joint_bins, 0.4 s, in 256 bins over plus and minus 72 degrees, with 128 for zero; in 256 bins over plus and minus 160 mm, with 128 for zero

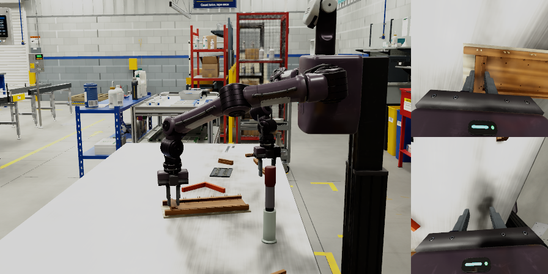R joints 82 76 -120 137 -63 -29 37, 241 -259 814, 0 0 -100, -95 -30 0, 46. L joints 83 6 -116 46 -64 14 60, 601 94 796, 0 -1 -100, -97 -25 0, 21. Torso joints 735. Base. Camera 344 1623 1336, 9 -98 -19, -100 -9 -1

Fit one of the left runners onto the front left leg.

128 128 128 128 128 128 128 107 126 127 127 125 129 128 127 1 128 128 128 128
